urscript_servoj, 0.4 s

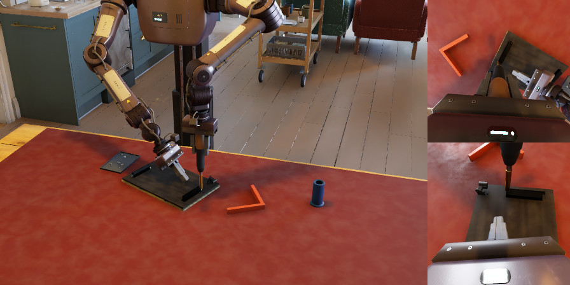R joints 48 5 -102 57 -20 -1 -132, 433 158 31, 11 64 -76, 99 -17 0, 0. L joints 94 42 -125 95 -57 0 -38, 474 237 179, 1 0 -100, 0 -100 0, 34. Torso joints 875. Base. Camera 1922 746 1007, -85 -27 -46, -30 95 -1
servoj([0.8327, 0.0873, -1.7780, 0.9912, -0.3460, -0.0220, -2.2960]) # right
rq_move(255) # right
servoj([1.6351, 0.7304, -2.1849, 1.6505, -0.9906, 0.0000, -0.6606]) # left
rq_move(176) # left
set_torso([0.875])
set_base([0.000, 0.000, 0.0000])

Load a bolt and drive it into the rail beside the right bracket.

servoj([0.8275, 0.0769, -1.7814, 0.9713, -0.3462, -0.0185, -2.2977]) # right
rq_move(254) # right
servoj([1.6327, 0.7265, -2.1831, 1.6473, -0.9908, 0.0009, -0.6594]) # left
rq_move(255) # left
set_base([0.000, 0.000, 0.0001])
